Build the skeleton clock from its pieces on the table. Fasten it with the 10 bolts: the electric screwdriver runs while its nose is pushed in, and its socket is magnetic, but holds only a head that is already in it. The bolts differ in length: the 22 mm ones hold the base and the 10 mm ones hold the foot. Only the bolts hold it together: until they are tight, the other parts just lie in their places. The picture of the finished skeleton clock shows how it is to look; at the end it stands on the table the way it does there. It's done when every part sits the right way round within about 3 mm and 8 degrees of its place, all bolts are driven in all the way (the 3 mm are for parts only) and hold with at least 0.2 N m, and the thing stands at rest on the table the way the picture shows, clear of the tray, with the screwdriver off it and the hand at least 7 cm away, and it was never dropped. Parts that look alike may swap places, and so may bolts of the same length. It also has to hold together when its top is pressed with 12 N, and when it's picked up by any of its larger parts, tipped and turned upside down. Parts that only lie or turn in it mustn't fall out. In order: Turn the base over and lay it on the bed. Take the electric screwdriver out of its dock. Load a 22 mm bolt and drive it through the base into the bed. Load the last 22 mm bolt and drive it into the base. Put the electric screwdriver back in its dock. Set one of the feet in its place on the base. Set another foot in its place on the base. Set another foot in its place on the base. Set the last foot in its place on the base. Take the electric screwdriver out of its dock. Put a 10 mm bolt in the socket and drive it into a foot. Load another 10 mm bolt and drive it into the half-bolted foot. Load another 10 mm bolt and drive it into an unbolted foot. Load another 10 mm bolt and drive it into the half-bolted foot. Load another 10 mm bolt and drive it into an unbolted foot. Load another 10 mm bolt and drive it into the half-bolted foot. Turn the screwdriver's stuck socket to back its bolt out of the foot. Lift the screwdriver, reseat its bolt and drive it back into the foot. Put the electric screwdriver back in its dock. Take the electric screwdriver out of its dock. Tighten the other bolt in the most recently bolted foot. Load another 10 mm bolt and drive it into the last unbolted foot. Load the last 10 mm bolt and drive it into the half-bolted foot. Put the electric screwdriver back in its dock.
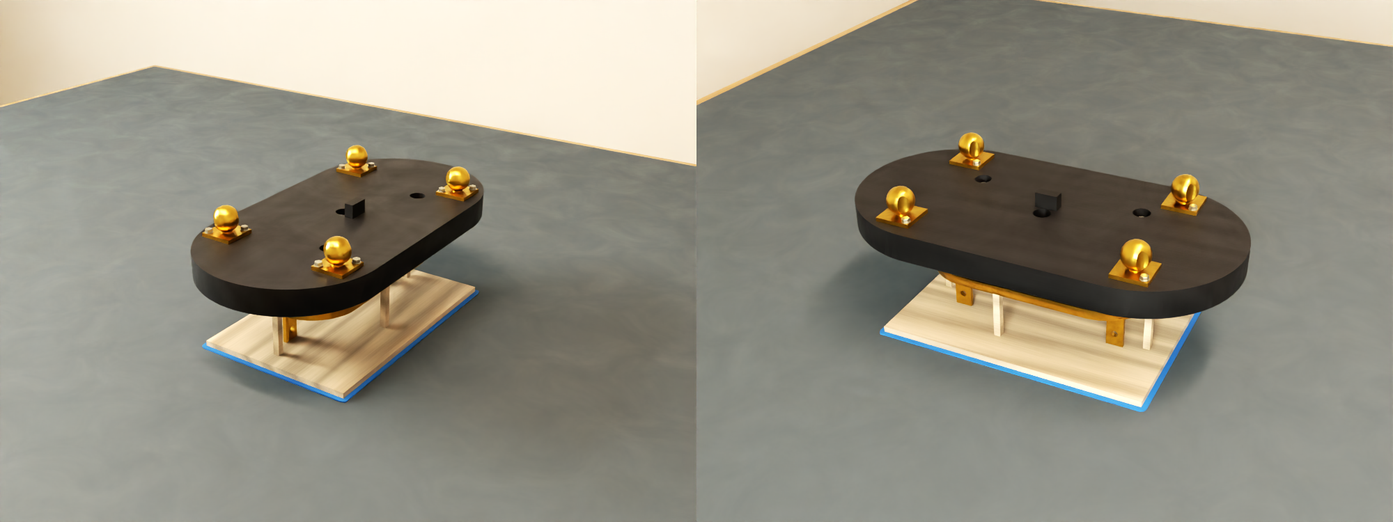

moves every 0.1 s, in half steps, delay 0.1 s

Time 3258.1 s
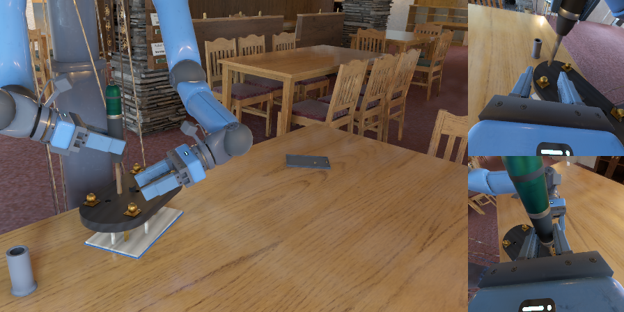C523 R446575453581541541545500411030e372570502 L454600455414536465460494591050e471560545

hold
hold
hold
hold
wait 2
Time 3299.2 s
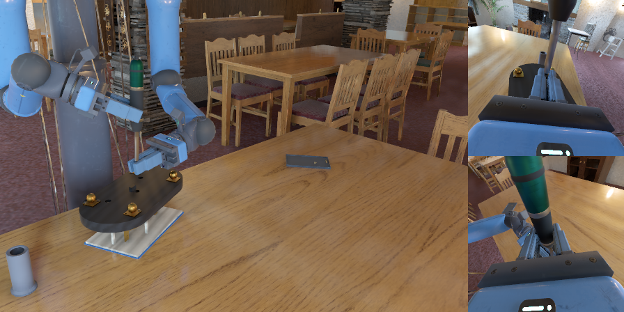C523 R451567480590541515517500401030e359574533 L445599477436515424424499564009e450574592

hold
hold
hold
hold
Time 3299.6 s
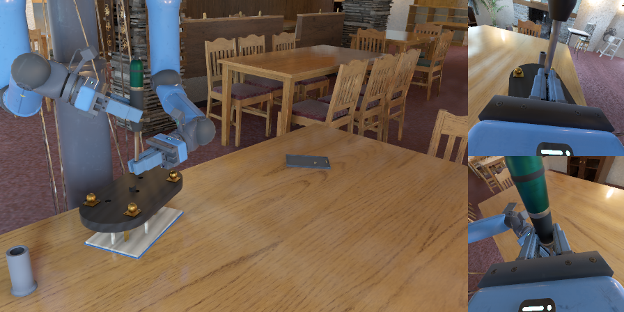C523 R451567480590541515517500401030e359574533 L445599477436515424424499564009e450574592

hold
hold
hold
hold
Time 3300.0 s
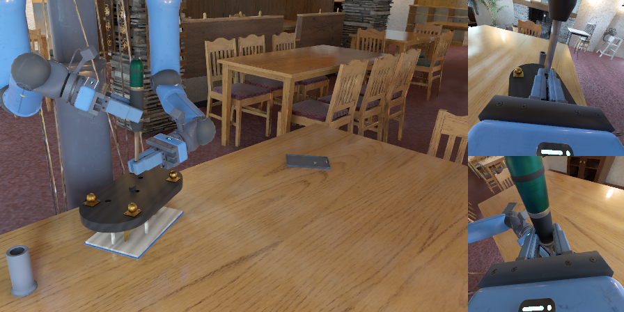C523 R451567480590541515517500401030e359574533 L445599477436515424424499564009e450574592

hold
hold
L500500502
L502500502
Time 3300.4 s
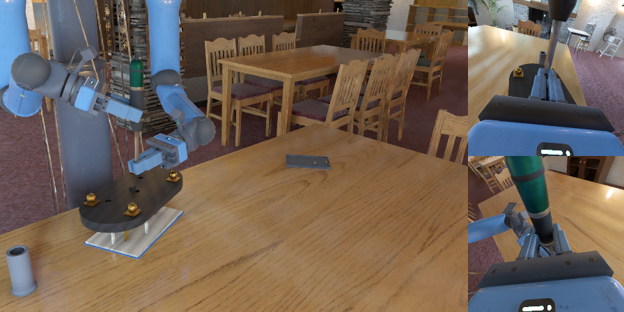C523 R451567480590541515517500401030e359574533 L445599477436515424424499564009e450574592

L502500500
L502500498
hold
hold
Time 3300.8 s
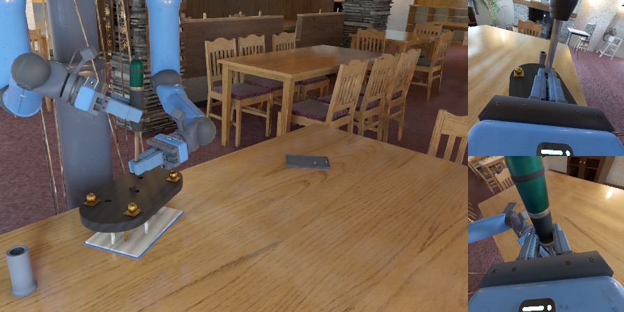C523 R451567480590541515517500401030e359574533 L446599477436515424424499564009e450574592

hold
hold
hold
hold
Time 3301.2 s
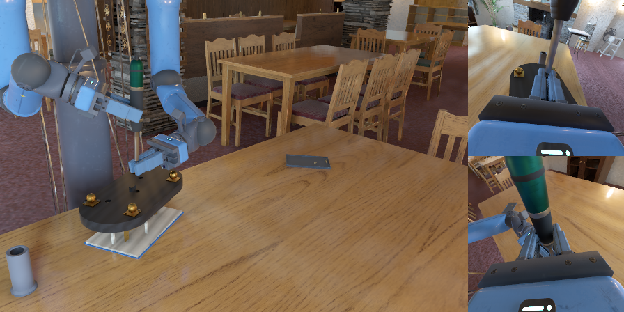C523 R451567480590541515517500401030e359574533 L446599477436515424424499564009e450574592

hold
hold
hold
hold
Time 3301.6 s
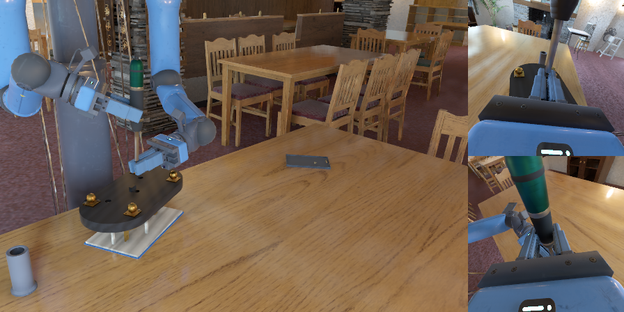C523 R451567480590541515517500401030e359574533 L446599477436515424424499564009e450574592

hold
hold
hold
hold
